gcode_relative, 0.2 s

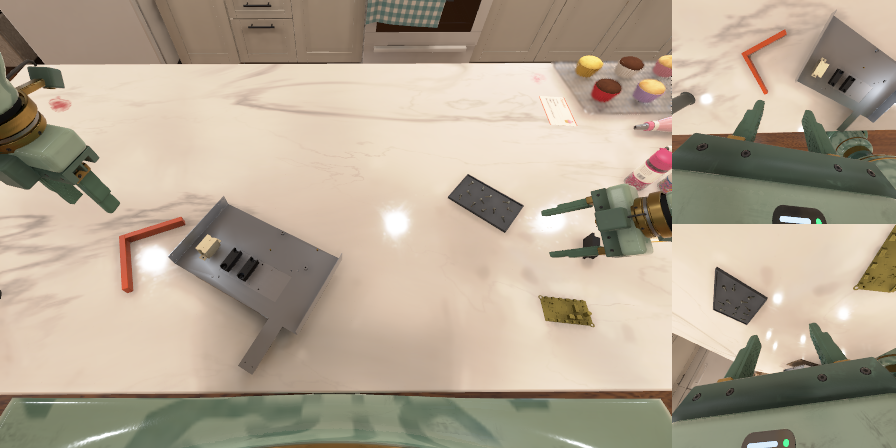R 428 -408 101, 25 54 -80, -94 -5 -33, 68. L 400 353 244, 0 0 -100, -25 -97 0, 54. Base. Head 0 58. Camera 135 0 600, 53 0 -85, 0 -100 0

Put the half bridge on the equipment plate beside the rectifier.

T1 G91 G1 X2.9 Y-45.4 Z-5.0 A2.0 B6.3 C-8.5 S68.2
